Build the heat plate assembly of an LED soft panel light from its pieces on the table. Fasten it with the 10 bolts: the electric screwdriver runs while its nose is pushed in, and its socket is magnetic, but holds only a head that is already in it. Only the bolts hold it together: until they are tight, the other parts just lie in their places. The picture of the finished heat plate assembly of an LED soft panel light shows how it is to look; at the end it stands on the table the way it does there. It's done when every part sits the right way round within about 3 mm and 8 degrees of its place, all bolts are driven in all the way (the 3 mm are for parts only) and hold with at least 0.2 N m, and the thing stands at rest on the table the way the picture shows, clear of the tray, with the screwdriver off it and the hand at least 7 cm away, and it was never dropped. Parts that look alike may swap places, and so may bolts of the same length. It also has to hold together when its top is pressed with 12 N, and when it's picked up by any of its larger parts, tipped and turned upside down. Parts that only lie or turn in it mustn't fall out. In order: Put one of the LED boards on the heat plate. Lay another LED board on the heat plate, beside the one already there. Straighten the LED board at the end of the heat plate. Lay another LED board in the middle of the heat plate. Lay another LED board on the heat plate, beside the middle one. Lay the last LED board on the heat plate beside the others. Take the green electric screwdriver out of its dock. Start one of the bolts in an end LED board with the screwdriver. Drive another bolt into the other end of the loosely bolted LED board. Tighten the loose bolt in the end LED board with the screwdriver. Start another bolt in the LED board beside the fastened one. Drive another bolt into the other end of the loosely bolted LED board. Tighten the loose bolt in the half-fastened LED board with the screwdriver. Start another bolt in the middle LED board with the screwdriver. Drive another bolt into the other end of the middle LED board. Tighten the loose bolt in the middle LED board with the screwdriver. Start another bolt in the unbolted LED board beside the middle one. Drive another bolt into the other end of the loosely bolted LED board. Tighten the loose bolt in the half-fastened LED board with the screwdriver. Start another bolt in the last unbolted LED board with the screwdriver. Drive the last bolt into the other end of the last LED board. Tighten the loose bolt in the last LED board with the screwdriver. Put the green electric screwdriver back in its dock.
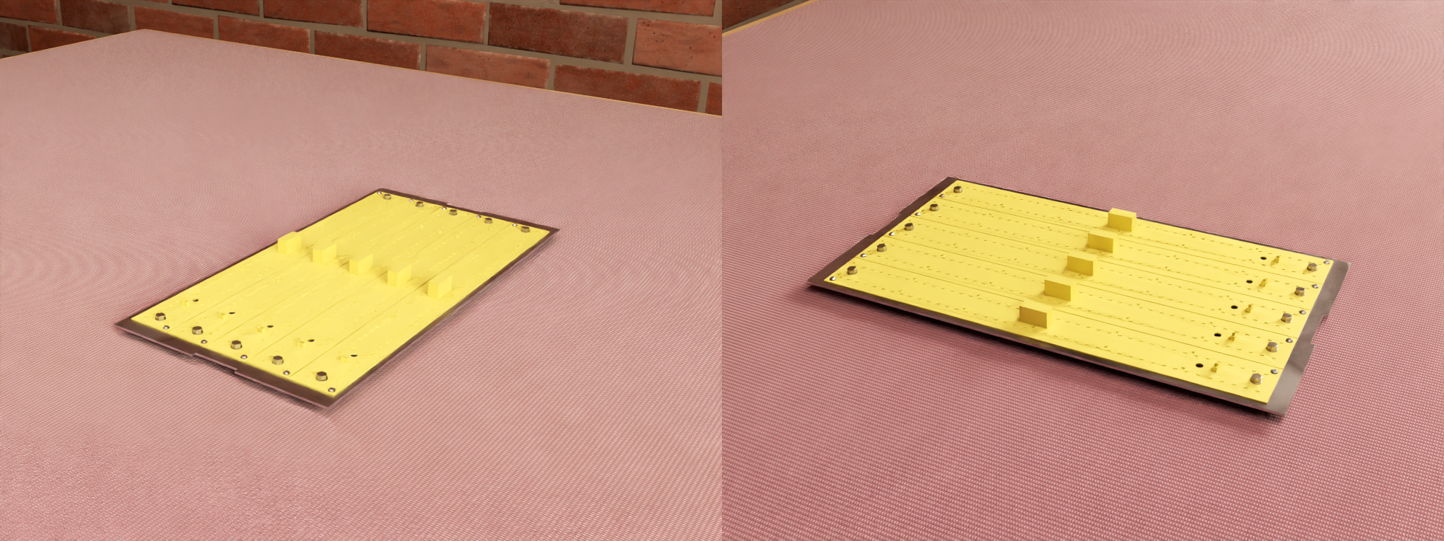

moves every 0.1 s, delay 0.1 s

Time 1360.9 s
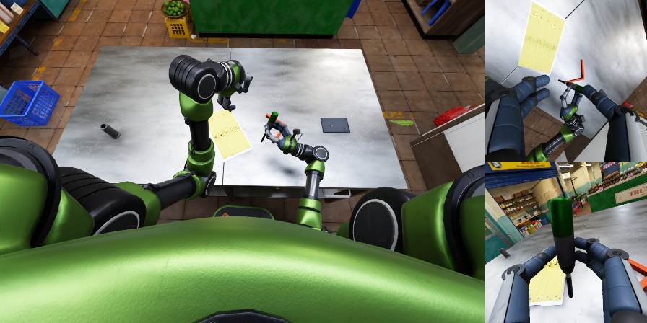C569 R531665353442507581578531553023t500479645i512519646m488519646e554655235 L496614348515593535571466561050t500534645i512467646m488467646e461647285

R559494512502519494500
R559496514502519494500
R559498515502519494500
R558499516501519494500
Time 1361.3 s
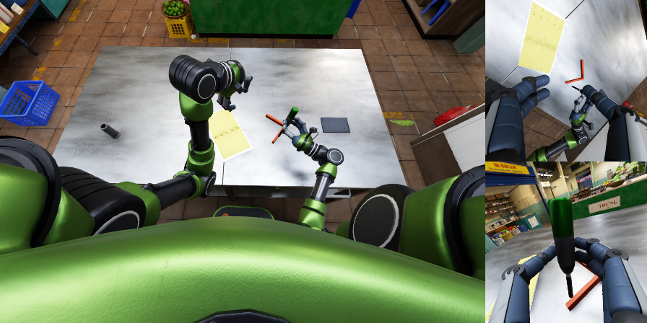C569 R555663358464508593591524533023t500479645i512519646m488519646e552655235 L496614348515593535571466561050t500534645i512467646m488467646e461647285

R558500515501519494500
R559500515501519494500
R558500514502519494500i500482493
R558500514502519494500
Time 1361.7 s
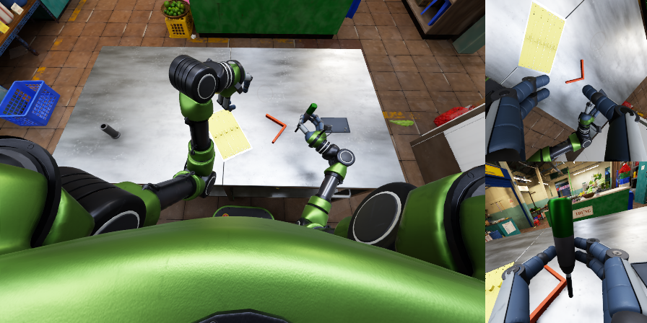C569 R573663363483509598597518515023t500479645i512519646m488519646e553655238 L496614348515593535571466561050t500534645i512467646m488467646e461647285

R557501513502519494500
R556503512501519494500
R556505513501519494500
R555506514501519494500
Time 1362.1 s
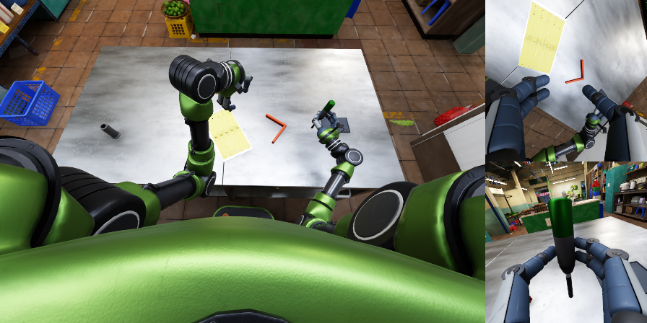C569 R596664369508507599599510491023t500479645i512519646m488519646e556655242 L496614348515593535571466561050t500534645i512467646m488467646e461647285

R552507515502518494500
R548508516501517495500
R541509515501515495500
R533508512501513496500
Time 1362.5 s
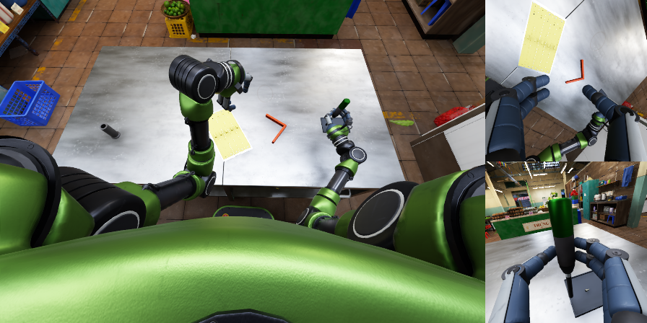C569 R612667373526504596596504473023t500479645i512519646m488519646e560655248 L496614348515593535571466561050t500534645i512467646m488467646e461647285

R522510508501509497500
R512511504
R504510501
R500505499500501500500
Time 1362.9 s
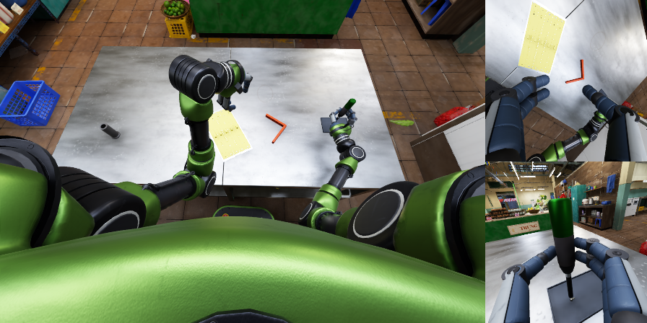C569 R622671377538502593593501462023t500479645i512519646m488519646e564655252 L496614348514593535571466561050t500534645i512467646m488467646e461647285

R499501499
hold
hold
hold
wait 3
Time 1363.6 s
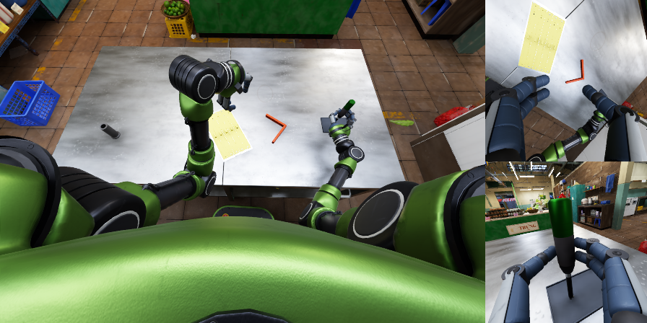C569 R622673377539502592592501461023t500479645i512519646m488519646e564655252 L496614348514593535571466561050t500534645i512467646m488467646e461647285

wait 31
R499499499
R500501500
R500502500501500499500
R500503500
R500503500
R500502500501500500500
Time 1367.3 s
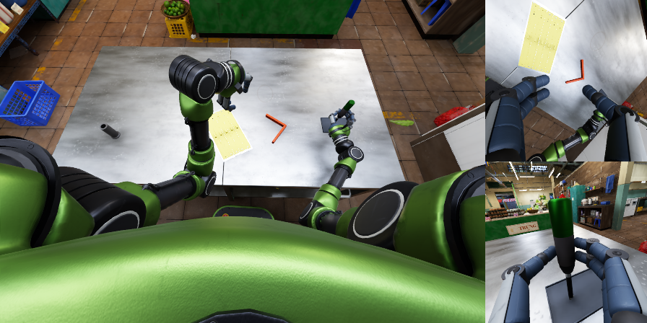C569 R622674377539501592592501461023t500479645i512519646m488519646e564654253 L496614348514593535571466561050t500534645i512467646m488467646e461647285

hold
R499500499
R499500499
R499501499
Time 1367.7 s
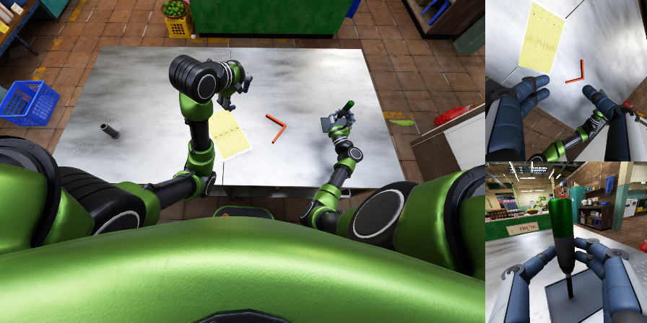C569 R622674377539501592592501461023t500479645i512519646m488519646e565654253 L496614348514593535571466561050t500534645i512467646m488467646e461647285

hold
R499500500
R499500500
hold
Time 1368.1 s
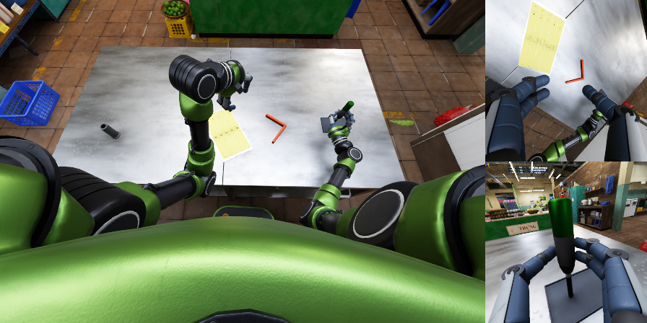C569 R622675377539501592592501461023t500479645i512519646m488519646e565654253 L496614348514593535571466561050t500534645i512467646m488467646e461647285

R499498499
hold
hold
hold
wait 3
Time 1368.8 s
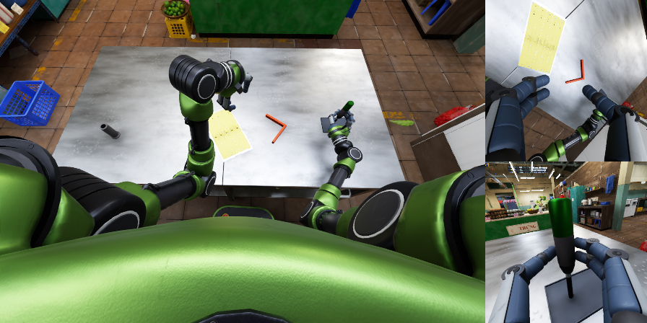C569 R622675378539501592592501461023t500479645i512519646m488519646e565654253 L496614348514593535571466561050t500534645i512467646m488467646e461647285

hold
hold
R502499501
R506499503500499500500
R510499506500498500500
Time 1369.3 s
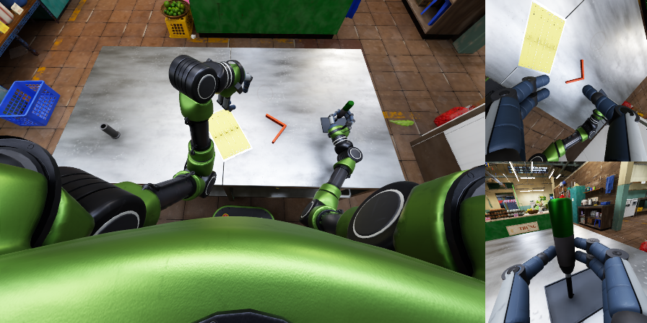C569 R623675378539501592592501461023t500479645i512519646m488519646e565654254 L496614348514593535571466561050t500534645i512467646m488467646e461647285

R512499507500496500500
R513498508500495500500
R513498507500494500500
R514498507500493500500
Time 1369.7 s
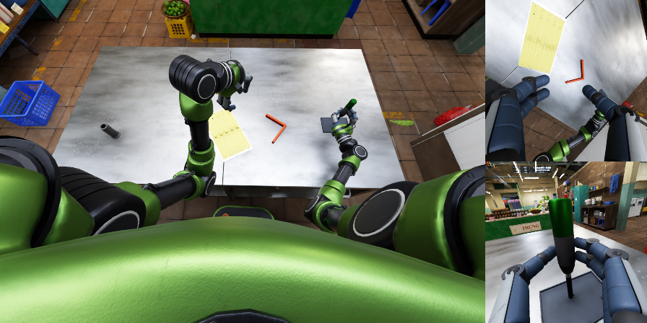C569 R627675381534501594594501466023t500479645i512519646m488519646e569653258 L496614348515593535571466561050t500534645i512467646m488467646e461647285

R514498507500492500500
R514499507500492500500
R513499507500492500500
R513499508500493500500
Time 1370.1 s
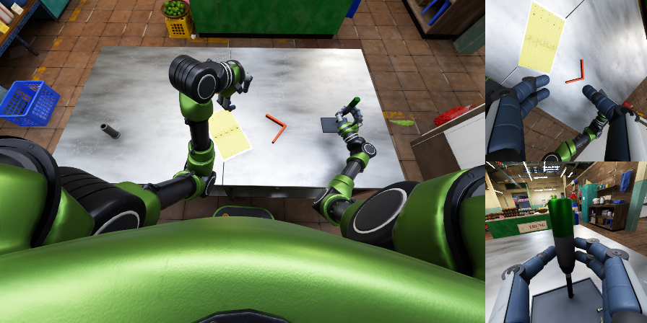C569 R631675383527501596596501473023t500479645i512519646m488519646e576650264 L496614348514593535571466561050t500534645i512467646m488467646e461647285

R514499507500493500500
R514499507500494500500
R514499507500495500500
R512499507
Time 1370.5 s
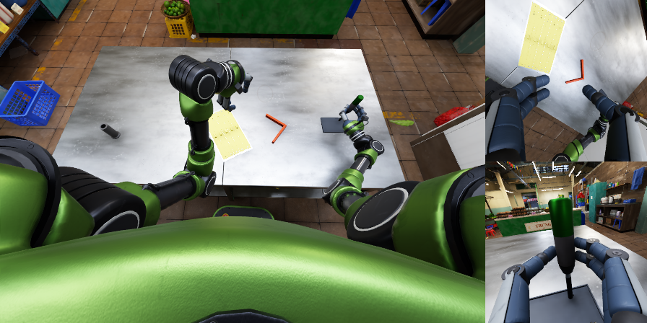C569 R636675386518501598598501482023t500479645i512519646m488519646e585646271 L496614348515593535571466561050t500534645i512467646m488467646e461647285

R511498506499498499500
R507498504
hold
R500498500500500500500
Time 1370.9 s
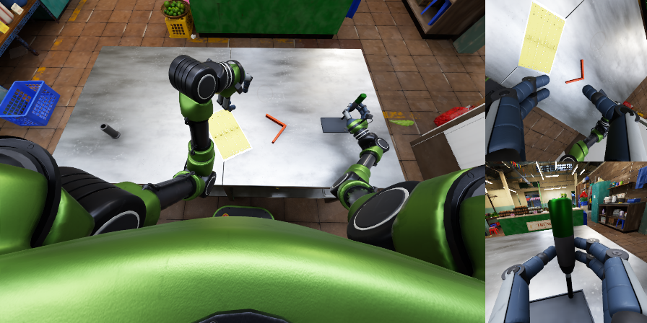C569 R640675388515501599599501485023t500479645i512519646m488519646e590642275 L496614348514593535571466561050t500534645i512467646m488467646e461647285

R499497499
R499495499
R499493499
R499491499
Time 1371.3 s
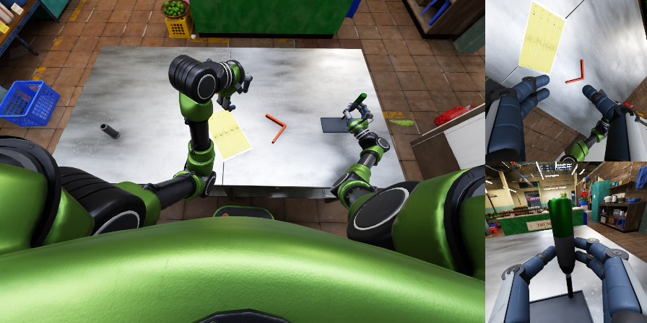C570 R640675388515501599599501484023t500479645i512519646m488519646e591642275 L496614348514593535571466561050t500534645i512467646m488467646e461647285

R500489499
R500487500
R500487500
R499489500
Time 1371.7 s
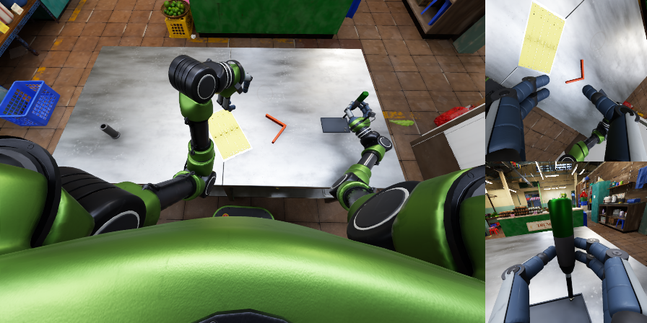C570 R640672388516501599599501484023t500479645i512519646m488519646e590643274 L496614348514593535571466561050t500534645i512467646m488467646e461647285

hold
hold
hold
hold
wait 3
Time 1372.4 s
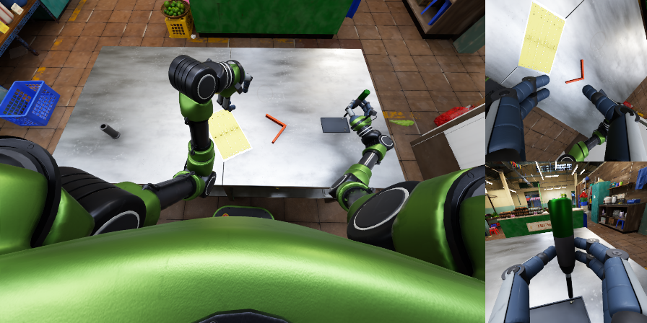C570 R640670389515501599599501484023t500479645i512519646m488519646e589643274 L496614348514593535571466561050t500534645i512467646m488467646e461647285

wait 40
R497492499500498498500
R494486499500496496500
R490486499499493492500
R486492499498490488500
R483498499497487485500
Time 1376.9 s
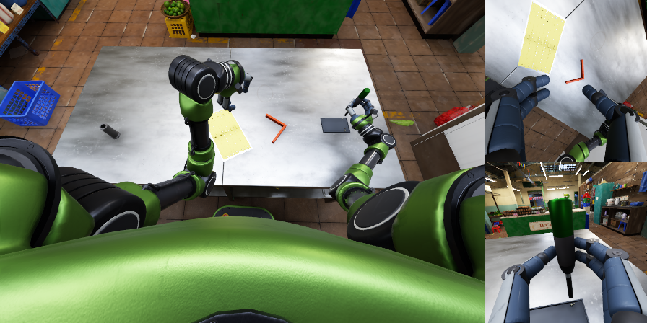C570 R639667389512501599599497488023t500479645i512519646m488519646e589643274 L496614348514593535571466561050t500534645i512467646m488467646e461647285

R482500500496485483500
R481501499496484482500
R481502498496484482500
R481504497496484482500
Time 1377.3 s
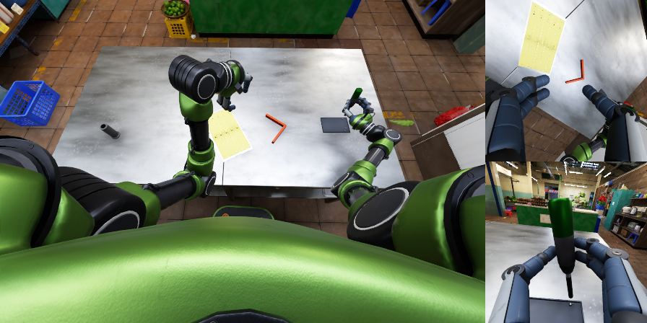C570 R633667389496504600597478505023t500479645i512519646m488519646e591642276 L496614348514593535571466561050t500534645i512467646m488467646e461647285

R481504497496484482500
R481506496496484481500
R482507496496484481500
R483507495496484482500
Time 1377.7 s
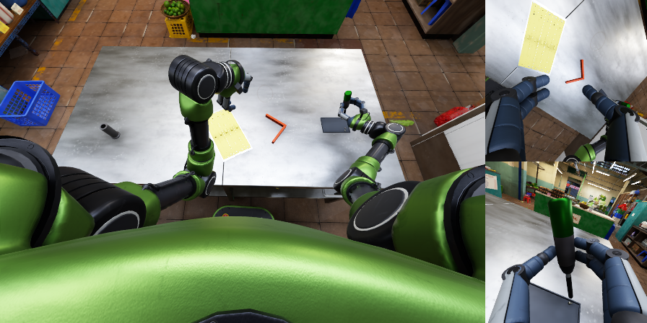C570 R626670388479512597588459524023t500479645i512519646m488519646e593640278 L496614348514593535571466561050t500534645i512467646m488467646e461647285

R483507494495484482500
R483508493495484482500
R483509493496484482500
R485510492496484482500
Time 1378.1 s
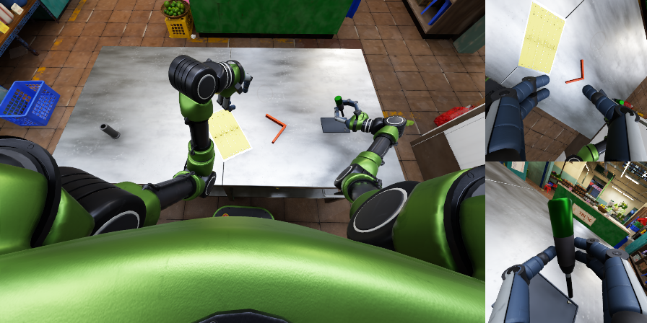C570 R620673386465523591571443542023t500479645i512519646m488519646e593638281 L496614348514593535571466561050t500534645i512467646m488467646e461647285

R486510491496484482500
R488511490496484482500
R489511490496485482500
R491511490496485482500
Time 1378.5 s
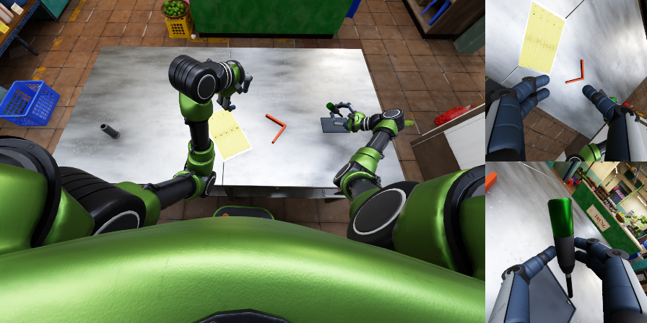C570 R615678383454535582548432556023t500478645i512519646m488519646e592638283 L496614348514593535571466561050t500534645i512467646m488467646e461647285

R491510490496486483500
R493510490497488486500
R494510491497490488500
R495512493498493492500
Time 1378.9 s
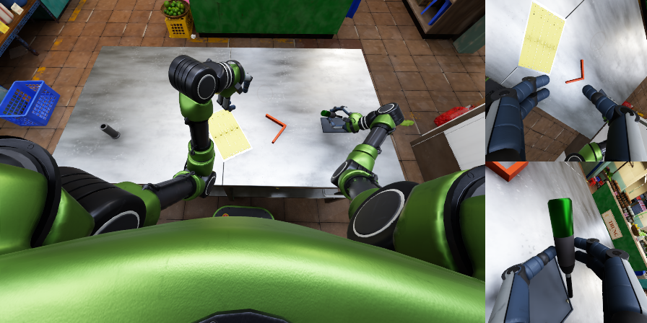C570 R613682380450548572524428565023t500478645i512519646m488519646e590638284 L496614348514593535571466561050t500534645i512467646m488467646e461647285

R496515496499496495500
R498512497
hold
hold
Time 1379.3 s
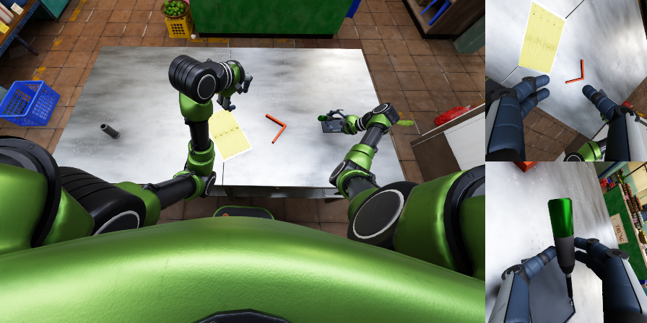C570 R612687378449553568514427567023t500478645i512519646m488519646e589638284 L496614348514593535571466561050t500534645i512467646m488467646e461647285

R499499499
hold
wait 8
Rm500485495
hold
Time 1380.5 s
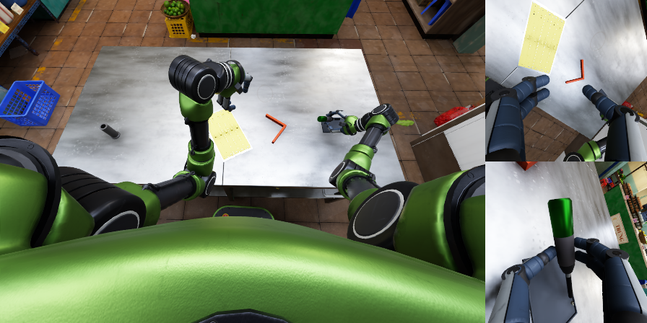C570 R612688378449553568514427567023t500478645i512519646m488519646e589638284 L496614348514593535571466561050t500534645i512467646m488467646e461647285

hold
Rm500484494
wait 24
R501499500
R505500501500500499500
R509502503
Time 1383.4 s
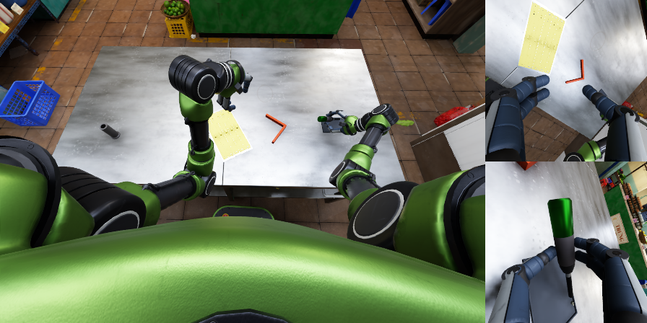C570 R612688378449553568514427567023t500479645i512519646m488519646e589638284 L496614348514593535571466561050t500534645i512467646m488467646e461647285

R513505505
R514507505
R514504505
R511501503
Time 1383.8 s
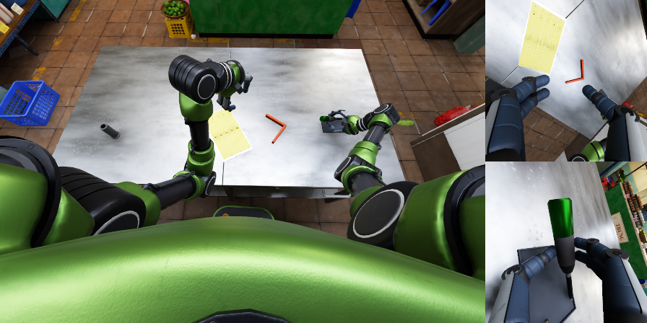C570 R616690380449553568514427567023t500479645i512519646m488519646e592635287 L496614348514593535571466561050t500534645i512467646m488467646e461647285

R508498504
R506498503
R504498502
R503499500
